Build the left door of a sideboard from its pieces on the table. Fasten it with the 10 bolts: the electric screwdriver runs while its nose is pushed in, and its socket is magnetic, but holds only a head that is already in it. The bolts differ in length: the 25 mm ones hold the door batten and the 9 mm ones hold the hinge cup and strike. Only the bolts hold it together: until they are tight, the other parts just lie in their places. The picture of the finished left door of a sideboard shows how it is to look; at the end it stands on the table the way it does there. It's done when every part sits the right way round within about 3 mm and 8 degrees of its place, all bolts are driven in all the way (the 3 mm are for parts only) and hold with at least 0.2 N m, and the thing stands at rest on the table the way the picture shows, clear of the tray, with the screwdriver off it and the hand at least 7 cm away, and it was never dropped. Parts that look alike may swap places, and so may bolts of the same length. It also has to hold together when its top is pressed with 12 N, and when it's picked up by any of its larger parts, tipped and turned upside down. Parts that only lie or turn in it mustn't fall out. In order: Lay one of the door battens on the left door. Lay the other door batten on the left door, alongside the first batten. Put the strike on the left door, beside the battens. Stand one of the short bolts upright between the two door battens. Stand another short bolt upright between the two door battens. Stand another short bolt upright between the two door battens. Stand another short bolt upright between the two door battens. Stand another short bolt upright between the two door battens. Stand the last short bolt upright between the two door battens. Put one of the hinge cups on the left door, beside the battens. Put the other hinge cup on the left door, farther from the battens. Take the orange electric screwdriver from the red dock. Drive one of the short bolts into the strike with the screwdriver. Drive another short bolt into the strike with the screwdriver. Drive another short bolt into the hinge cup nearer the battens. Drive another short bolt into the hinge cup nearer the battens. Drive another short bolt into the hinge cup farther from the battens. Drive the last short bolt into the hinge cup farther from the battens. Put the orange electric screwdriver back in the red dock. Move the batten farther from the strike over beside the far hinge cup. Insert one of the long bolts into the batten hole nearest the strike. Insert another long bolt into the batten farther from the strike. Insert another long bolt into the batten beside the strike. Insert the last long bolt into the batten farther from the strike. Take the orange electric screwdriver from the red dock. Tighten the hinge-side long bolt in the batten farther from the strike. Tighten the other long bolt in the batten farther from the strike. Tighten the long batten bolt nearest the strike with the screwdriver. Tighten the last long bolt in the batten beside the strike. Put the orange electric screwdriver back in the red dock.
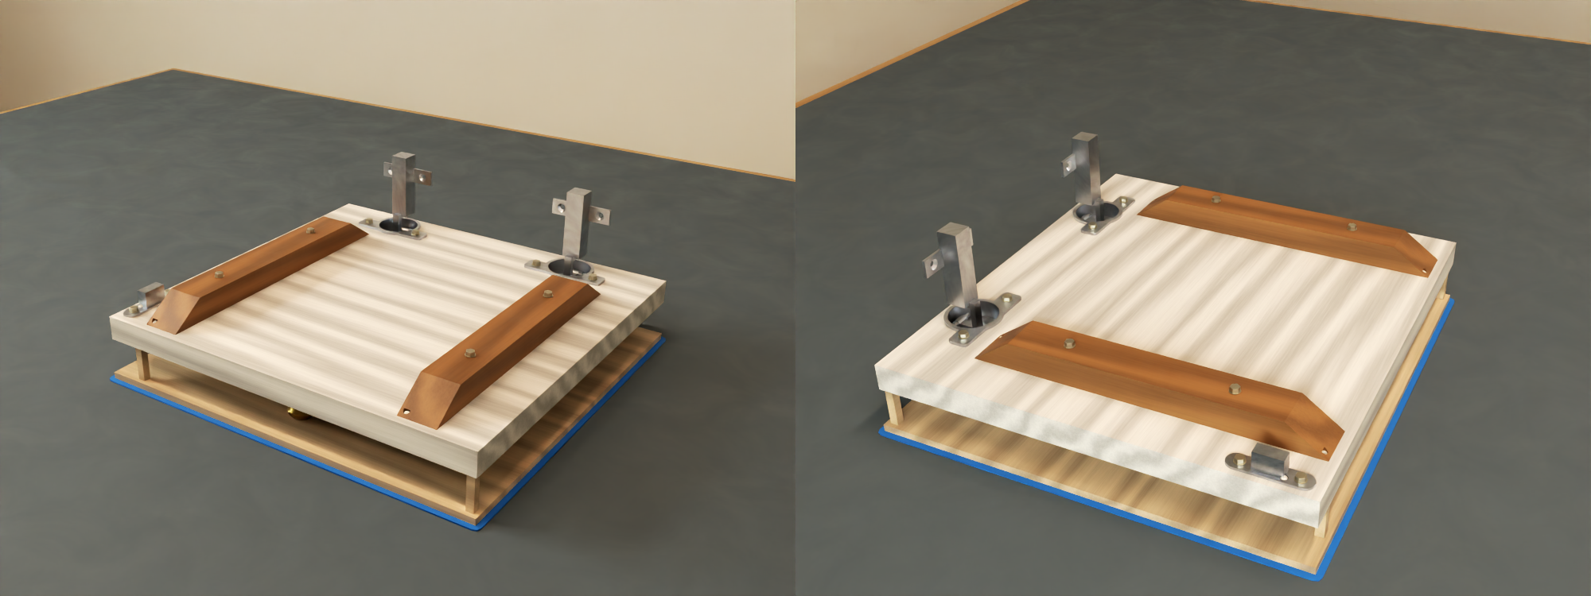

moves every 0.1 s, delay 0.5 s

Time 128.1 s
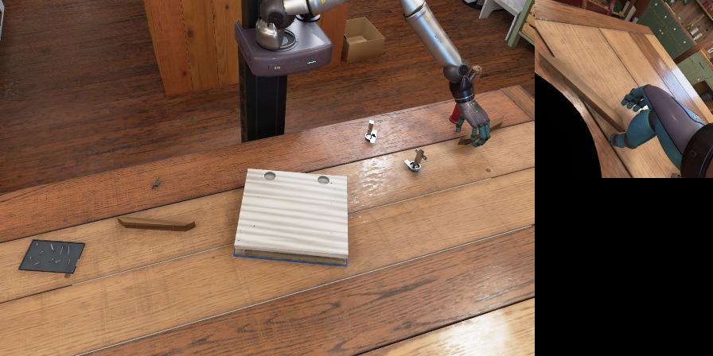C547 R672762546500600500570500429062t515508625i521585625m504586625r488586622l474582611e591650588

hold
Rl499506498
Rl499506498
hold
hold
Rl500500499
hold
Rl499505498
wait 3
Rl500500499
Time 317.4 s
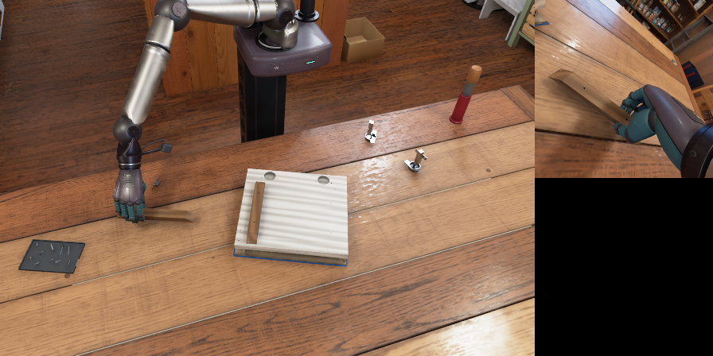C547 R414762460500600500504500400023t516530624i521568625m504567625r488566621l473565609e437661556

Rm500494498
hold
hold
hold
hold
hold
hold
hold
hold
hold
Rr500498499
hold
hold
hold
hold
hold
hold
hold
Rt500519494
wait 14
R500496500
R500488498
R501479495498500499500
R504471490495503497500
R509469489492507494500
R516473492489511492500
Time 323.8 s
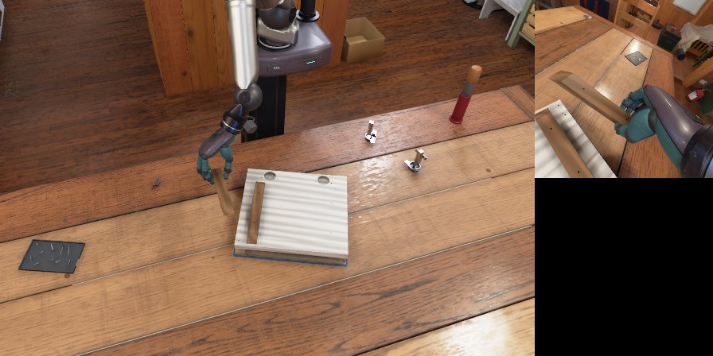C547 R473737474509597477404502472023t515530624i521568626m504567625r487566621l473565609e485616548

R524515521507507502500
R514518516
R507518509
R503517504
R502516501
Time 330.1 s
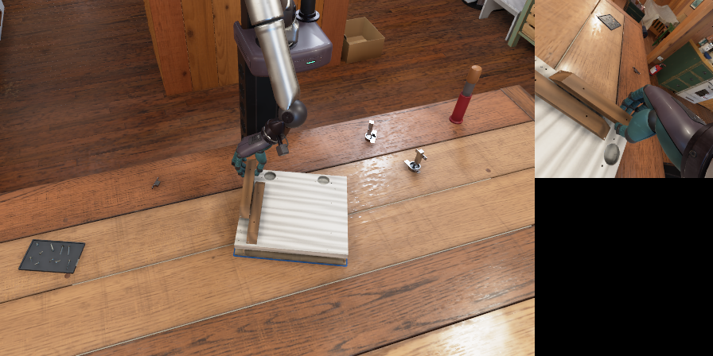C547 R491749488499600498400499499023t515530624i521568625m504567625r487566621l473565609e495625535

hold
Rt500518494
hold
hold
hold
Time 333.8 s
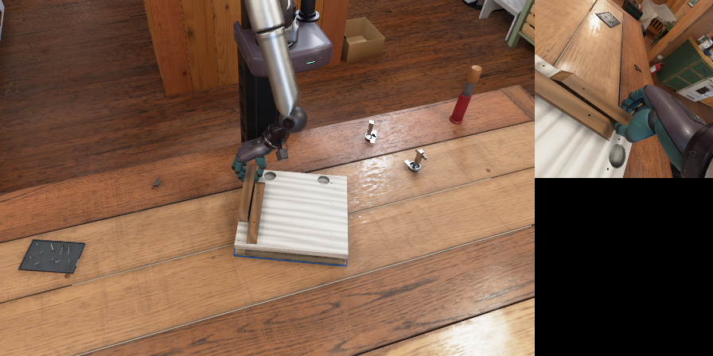C547 R491754488498600496400498501023t515530624i521568625m504567625r487565621l473565609e496628532

hold
hold
hold
hold
hold
hold
Rt500518494
hold
hold
hold
hold
hold
hold
hold
hold
hold
Rt500519494
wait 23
R500500501499500499500
R500501501499500498500
R500503500
R499504500
R500503500
Rt501519494
hold
hold
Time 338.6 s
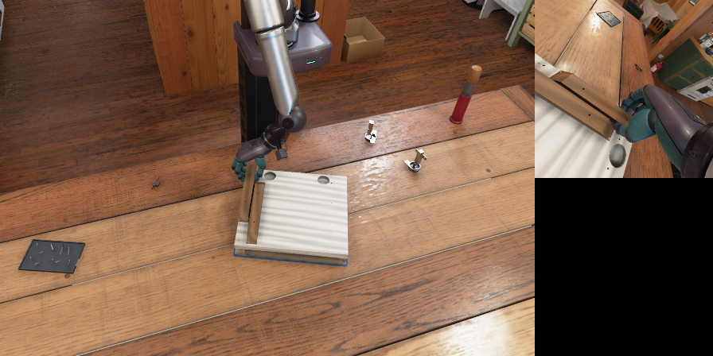C547 R491755488500600496400500501023t515530624i521568625m504567625r487566621l473565609e495628532

hold
hold
hold
hold
hold
hold
Rt502519494
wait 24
Rt503519494
hold
hold
hold
hold
hold
hold
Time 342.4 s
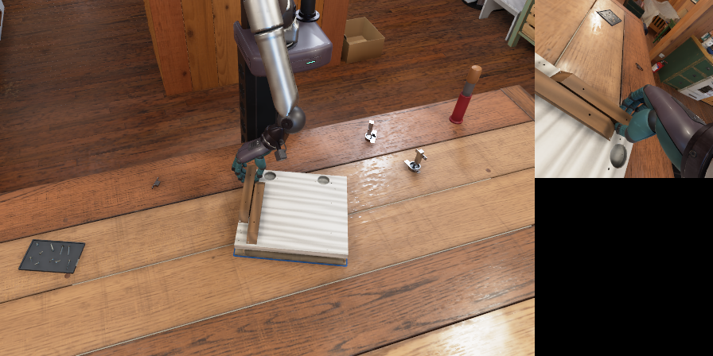C547 R491755488500600496400500501022t515530624i521568625m504567625r487566621l473565609e495629532

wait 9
Ri500491498
hold
hold
Rt502518494i500489498m500493498l500498500
hold
hold
hold
hold
hold
hold
hold
R500500501
R500499501
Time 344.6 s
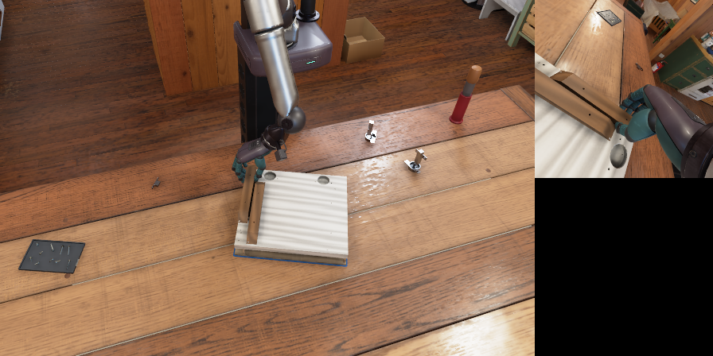C547 R491755488500600495400500501019t515532624i521567626m504566625r487565621l473563609e495629532

hold
hold
R499500501
hold
R499501501
R499502501
hold
hold
Ri499490497
hold
hold
Ri500490497
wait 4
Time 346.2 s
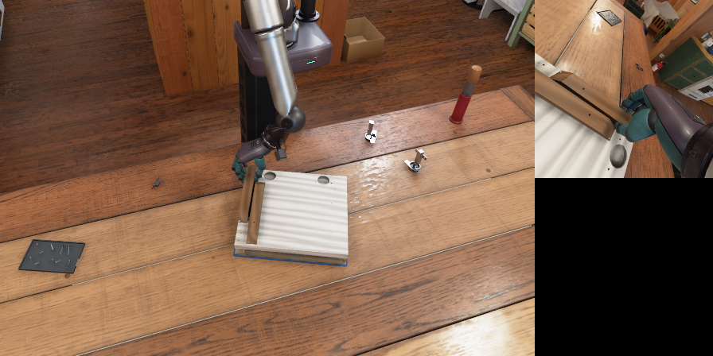C547 R491755488500600495400500501019t515532624i521566626m503565625r487565621l473563609e495629532

hold
hold
hold
hold
hold
hold
hold
hold
hold
hold
hold
hold
hold
hold
hold
hold
Rt501518494
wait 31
Ri499489497
hold
R499500500
R499499500
hold
R500499501m501494498
R500500501
hold
R500501501
hold
hold
R500501500
hold
hold
hold
Rt502518494
hold
hold
hold
hold
hold
hold
hold
hold
hold
hold
hold
hold
hold
hold
hold
Rt503518494
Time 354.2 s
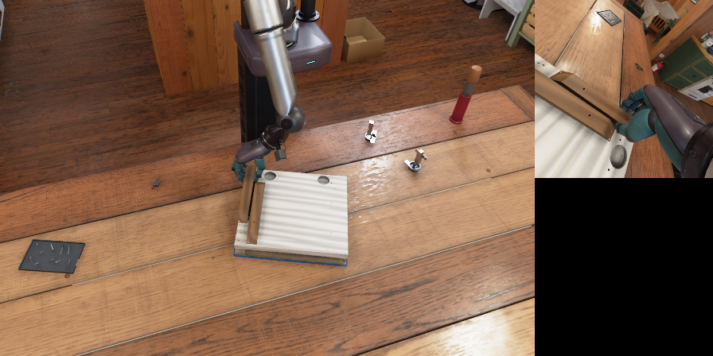C547 R491755488500600496400500501021t515531624i521567626m504566625r487565621l473563609e495629532

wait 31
Rt504518494
hold
hold
hold
hold
hold
Rt503515495i500491497
Rt501506498i500496499m500498499r500499500
Rt500499500i500501500m500501500r500501500l500501500
Rt500497500i500503500m500503500r500503500l500503500
R501501501t500495500i500505500m500505500r500505500l500505500
Rt501487501i500510500m500511500r500511500l499515500
R501501501t501484501i500508500m500509500r500509500l500512500
Rt501485501i500504500m500505501l500509500
Rt502489500
Rt502493500m500499500
Rt502496500
Rt502499500
Rt501500500
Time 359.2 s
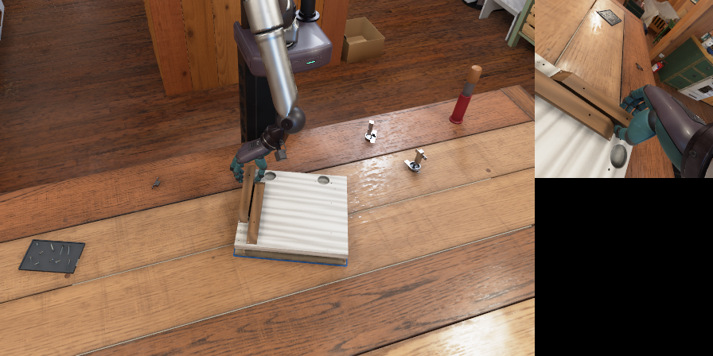C547 R491755488500600496400500501043t514519624i521577626m504577625r487576621l472577610e495629532

R500495501t501502500
R500490501t500503500
R499483502t500504500
R499480501t499504500
R500484501
hold
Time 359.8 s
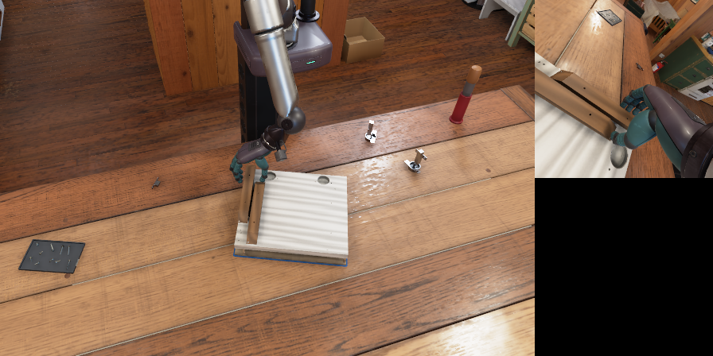C547 R491755488500600496400500501049t516512624i521577626m504576625r487577621l472578610e495629532

hold
R499499501
hold
hold
hold
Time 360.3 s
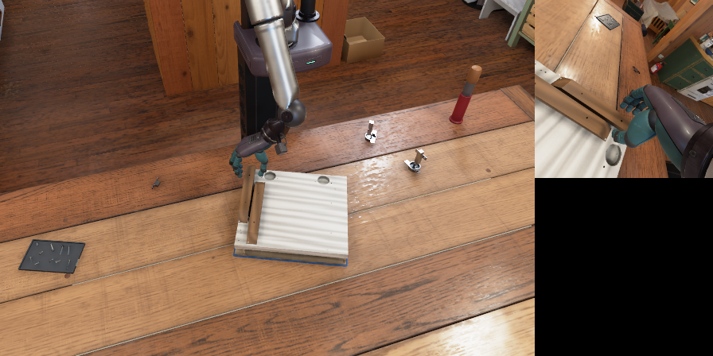C547 R491749488500600496400500501045t515517624i521577626m504576625r487577621l472578610e495625536

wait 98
Rt500498500i500502500m500503500r500503500l500503500
R497498498498498501500t500496500i500504500m500505500r500505500l500505500
R493496494496495502500t500498500i500502500m500503500r500502500l500503499
R490494492492490504500t500491500i500509500m500508500r500508500l501506500
R491494492490486505500t500498500i500502500m500502500r500502500l501503500
R493495494488482505500t500488500i500511500m500511500r500511500l500509499e504492506
R494496495488481505500t500498500i500501500m500502500r500502500l500503499
R494496496489480504500t500488500i500512500m500512500r500512500l500509497
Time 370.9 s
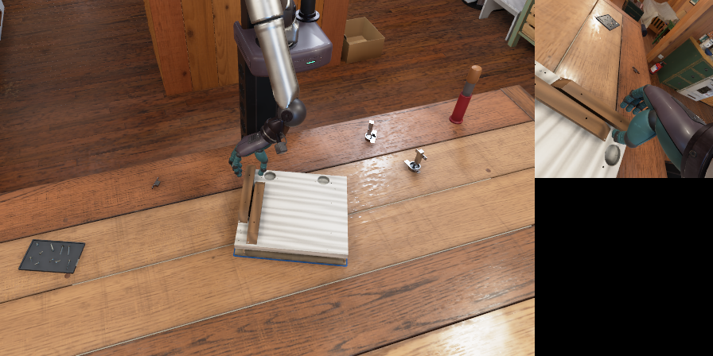C547 R491749487500600494400500500050t515514624i521579626m504580625r487580621l472582610e495624536

R493497496490479504500t500497500i500503500m500502500r500502500l500502499
R494497496492478504500t500488500i500512499m500512500r500511500l500508497
R494497496493477504500t500495500i500504500m500503500r500503500l500504498
R494497496495477503500t500491499i500507500m500510500r500510500l499509496
R494497497496477503500t500497500i500503500m500504500r500504500l499505498
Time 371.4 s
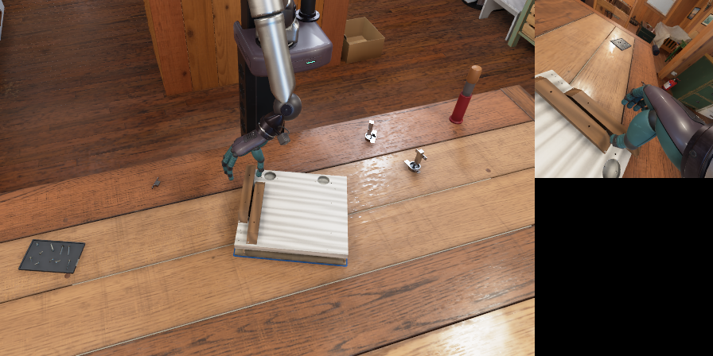C547 R487747483496598479403491478067t515506624i521588626m504588625r487588621l473589609e497621539

R494498496498476503500t500494499i500506499m500508500r500507500l499506497
R494498496500476503500t500498500i500503500m500502500r500502500l500502499
R493499495502477503500t501497499i500504499m500504500r500504500l500503498
R493499495503477503500
R494499494505477504500e478500512
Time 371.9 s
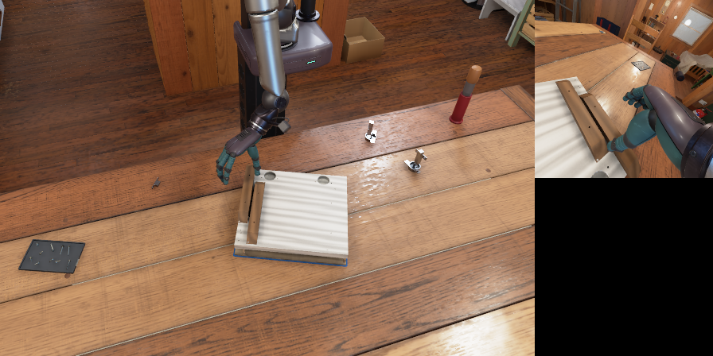C547 R484745480501595468418482446094t515492624i521601626m504601626r487602622l472601604e493619541

R494500495506477504500
R495500495508478504500t500499500
R495501494509479505500
R496502494511480505500
R496504494512481506500
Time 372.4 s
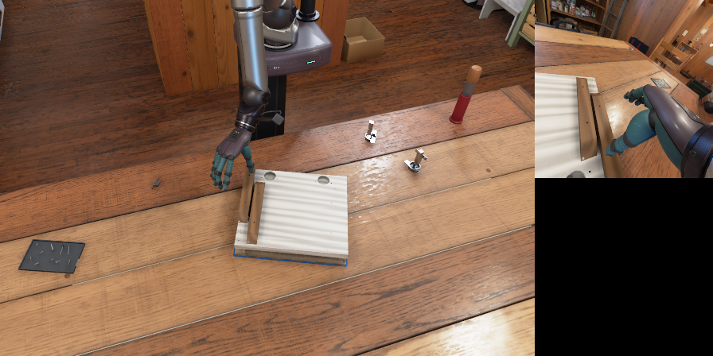C547 R482745478506595471440480422096t515489623i521605624m504606626r487606622l472602604e484619545

R497506494511483506500
R499509494510485506500
R501512495508489505500
R503515497
R505517499
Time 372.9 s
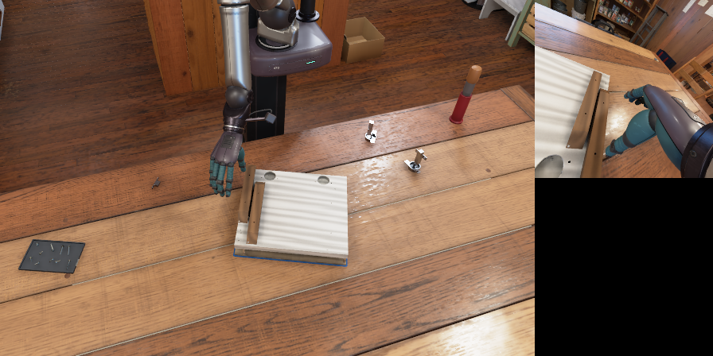C547 R480747476505599489472491404096t515488623i521605624m504606626r487606622l472602604e479619548

R505517501
R505512501500500500500
hold
hold
hold
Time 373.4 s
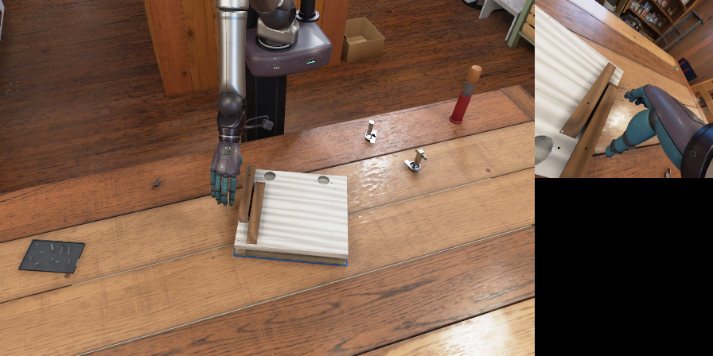C547 R480751474500600500487500401096t515488623i521605624m504606626r487606622l472602604e481623543

hold
hold
hold
hold
hold
hold
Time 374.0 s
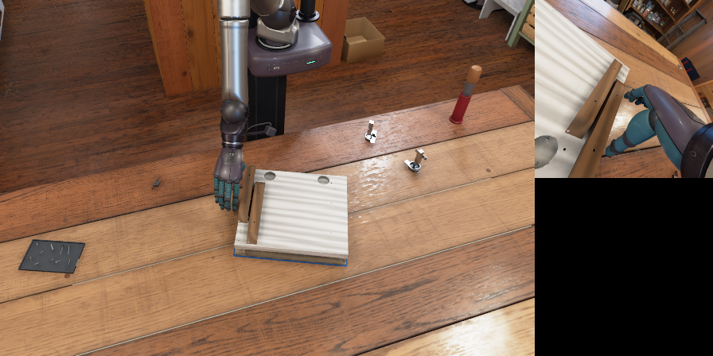C547 R481756474500600500487500401096t515488623i521605624m504606626r487606622l472602604e481625541

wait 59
R501499500
R502499500
R504499499
R504500500
R504500500500499500500
hold
R501499501
R499499501
hold
R499499501
hold
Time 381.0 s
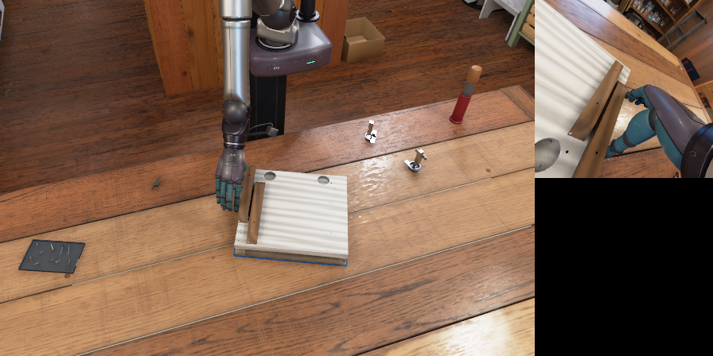C547 R483756474500600500488500401096t515488623i521605624m504606626r487606622l472602604e482625540

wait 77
R501499501500501500500
R502499501
hold
R501500501499501500500
hold
R499500501
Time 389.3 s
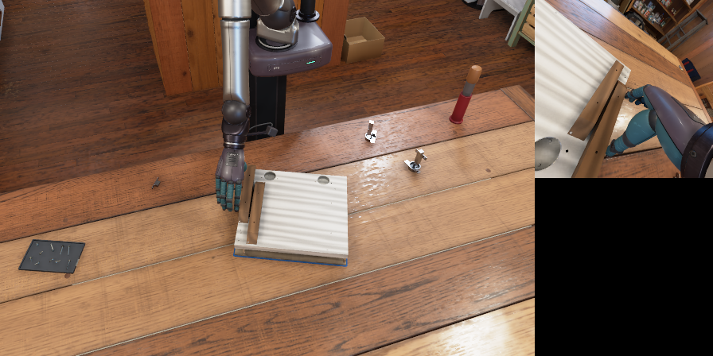C547 R482756474500600500488500401096t515488623i521605624m504606626r487606622l472602604e482625540

hold
hold
hold
hold
hold
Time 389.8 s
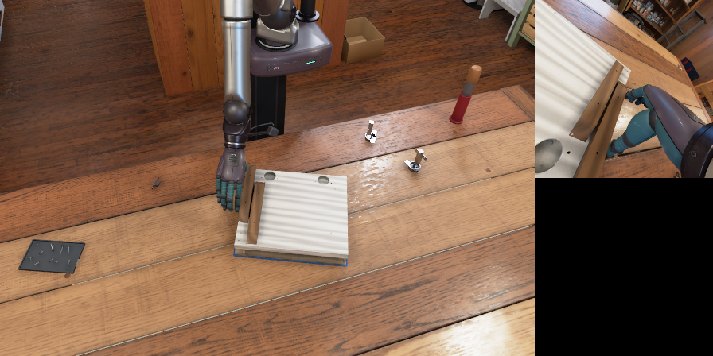C547 R483756474500600499487499401096t515488623i521605624m504606626r487606622l472602604e483625540

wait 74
R498496501
R496490502
R495479502
R496469501
R498466500
R499470500
R499480501
R499489501
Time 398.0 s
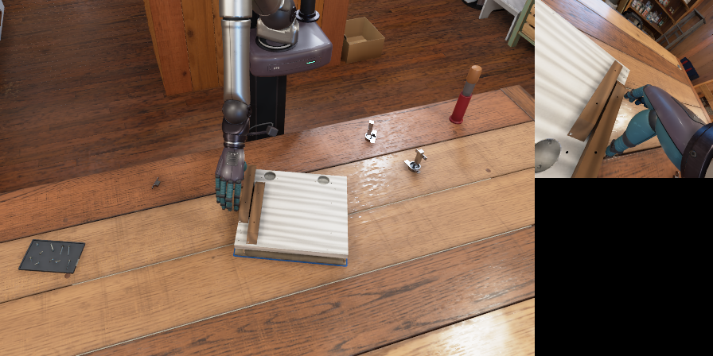C547 R482754474500600500487500401096t515488623i521605624m504606626r487606622l472602604e482623542

hold
hold
hold
hold
hold
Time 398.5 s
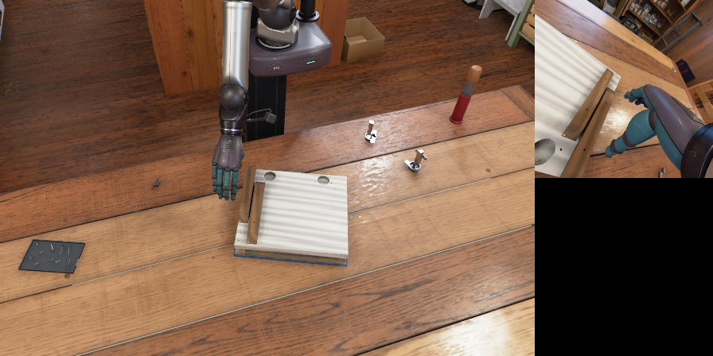C547 R481742474500600499487499401096t515488623i521605624m504606626r487606622l472602604e485616549

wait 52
B500495500
B501481500
B502466500
B502457499
B502459499
B501470500
hold
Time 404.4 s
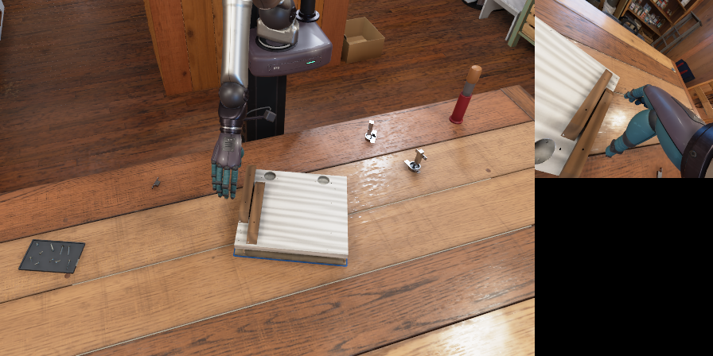C547 R480742474500600499487499401096t515488623i521605624m504606626r487606622l472602604e482616548

hold
R504498502500500501500
hold
hold
hold
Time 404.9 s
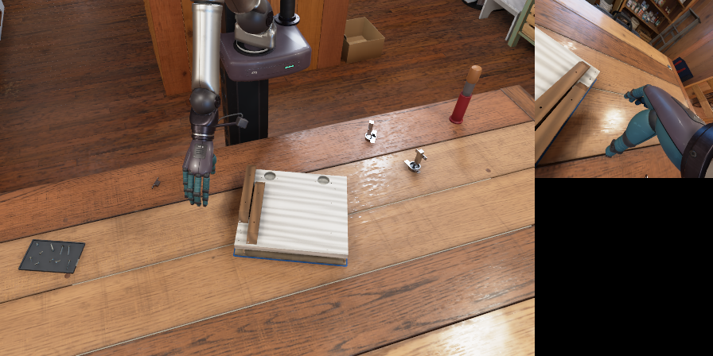C547 R461742466500600500486500401096t515488623i521605624m504606626r487606622l472602604e466616542

hold
hold
hold
hold
hold
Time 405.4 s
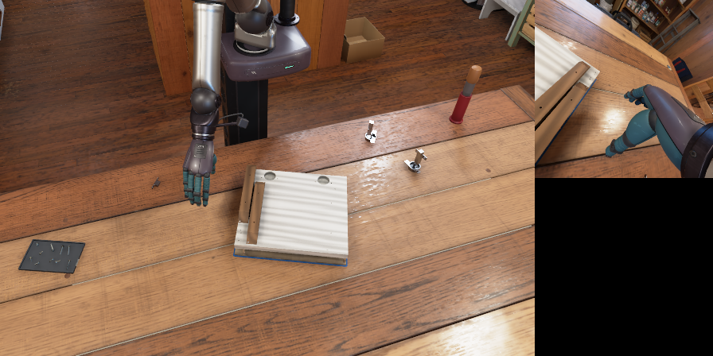C547 R462742467500600500486500401096t515488623i521605624m504606626r487606622l472602604e467616542

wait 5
Ri499500500m500493500r500499500
Ri497500500m500469495r500480501l500496502
Ri495500499m501446475r501448487l503465504
Ri495500499m502448458r503437457l507441485
Rm502470456r503458447l506445457
Rr502485462l505473456
Rm500499490l501497474
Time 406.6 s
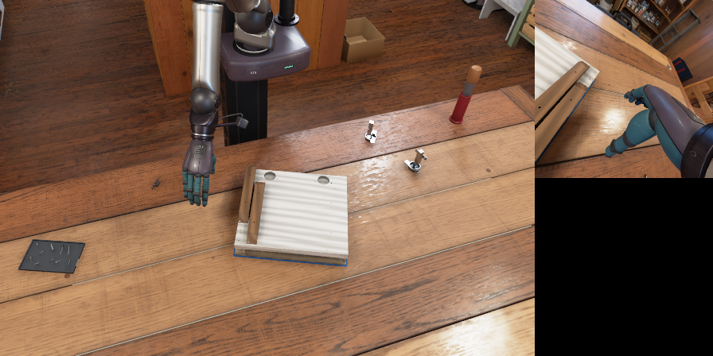C547 R462742467500600500486500401096t515487623i520605624m504595625r487602622l472601604e467616542

Rm500499497l500502490
Rr500500498l500501496
Rr500500498l500500496
Rr500500498l500500498
Rr500500498
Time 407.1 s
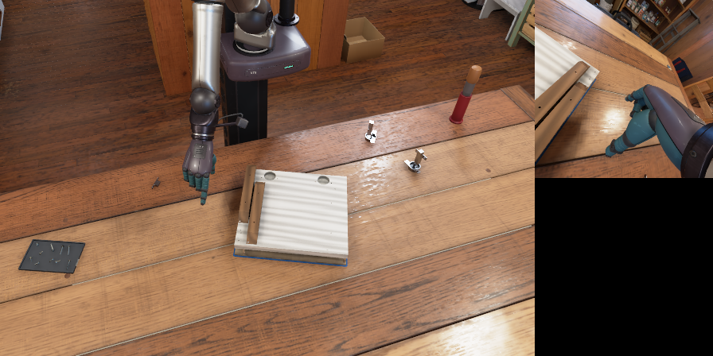C547 R462742467500600500486500401070t515488623i515601625m506544576r490540570l479538565e467615542

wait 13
R500495501t500510501i500490500
R499487501t500512501i500489500
R497480502498502499500t500514500
R494478505495507497500t500511496i500490488
R492482507492512495500t500511490i501488482
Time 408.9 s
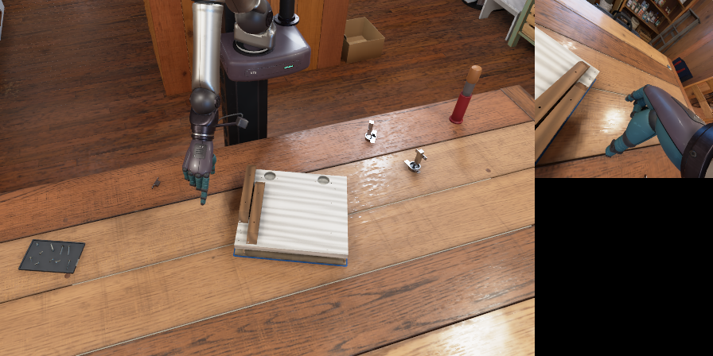C547 R462742467500600500486500401069t515488623i515601625m506543575r490540567l479539560e467616542

R490489509490516494500t500512484i501490484
R489495509489518493500t500510486i501491492
R490498509489519493500t501511491i501490498
R490500509489520493500t501510497i501495500
R491501509489520494500t501505499i501495500
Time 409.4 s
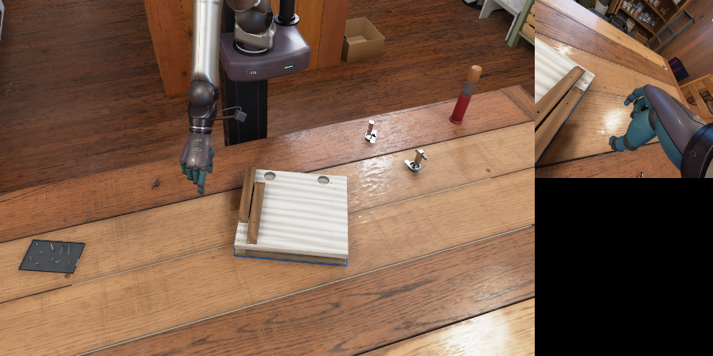C547 R461735468502600495480496402040t516507620i515581616m506543575r490540567l479539560e467612547

R491502509489520494500i500498500
R491502509489520494500
R491503510490520494500t500501500
R492504510490521494500i500498500m500500499r500501499
R492504509491521494500t500506499i501493498m500500497r500500498l500500498
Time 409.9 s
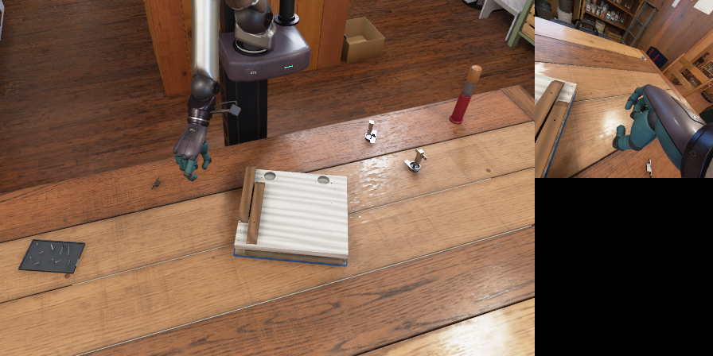C547 R457734470509597477452484414019t517523607i517570608m506543575r490540567l479539560e465611549

R492504509491521495500t501510497i502489496r500500497
R492504509492521495500t500501500i500502500m500501501r500500501l500500501
R492505509492521495500r500500501
R493505508492521495500e498510488
R492505508493522495500
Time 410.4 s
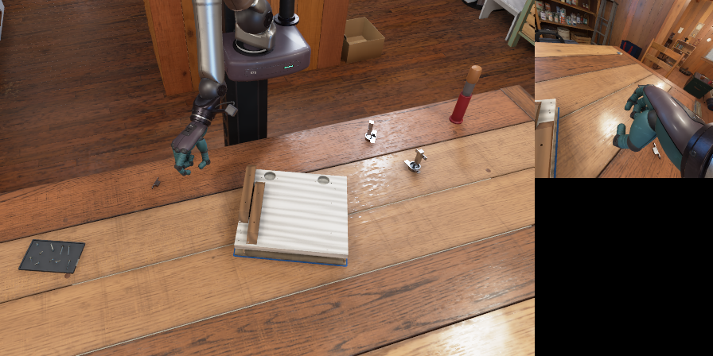C547 R453735473508591460427478435015t517525606i517566607m506543574r490540566l479539559e463614547

R492505508493522495500
R492505508494522494500
R492505508494522494500
R492505507495522495500
R492505507495522495500
